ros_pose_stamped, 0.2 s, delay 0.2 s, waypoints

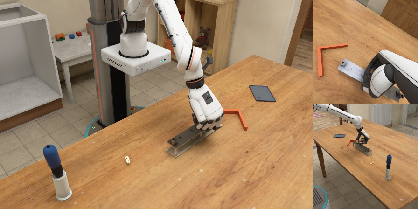R 712 -198 51, -31 14 -94, 95 -1 -31, 0, tips 25 56 154, 26 75 157, 10 63 93, -14 60 83, -31 58 75. Base. Camera 1214 -942 717, -60 59 -55, 69 72 1
pose: {position: {x: 0.7118, y: -0.1979, z: 0.0512}, orientation: {x: -0.708, y: -0.685, z: 0.063, w: 0.159}}
gripper: {position: 0.0000}
thumb: {thumb_x: 0.0246, thumb_y: 0.0556, thumb_z: 0.1544}
index: {index_x: 0.0264, index_y: 0.0752, index_z: 0.1568}
middle: {middle_x: 0.0096, middle_y: 0.0627, middle_z: 0.0928}
ring: {ring_x: -0.0144, ring_y: 0.0597, ring_z: 0.0827}
little: {little_x: -0.0310, little_y: 0.0583, little_z: 0.0752}
base: {forward: 0.0000, left: 0.0000, turn_left: 0.000}

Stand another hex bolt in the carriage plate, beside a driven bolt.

pose: {position: {x: 0.7117, y: -0.1977, z: 0.0511}, orientation: {x: -0.708, y: -0.685, z: 0.064, w: 0.160}}
thumb: {thumb_x: 0.0255, thumb_y: 0.0595, thumb_z: 0.1524}
index: {index_x: 0.0269, index_y: 0.0722, index_z: 0.1552}
middle: {middle_x: 0.0096, middle_y: 0.0628, middle_z: 0.0928}
ring: {ring_x: -0.0149, ring_y: 0.0593, ring_z: 0.0828}
little: {little_x: -0.0300, little_y: 0.0579, little_z: 0.0760}
base: {forward: 0.0000, left: -0.0001, turn_left: 0.000}
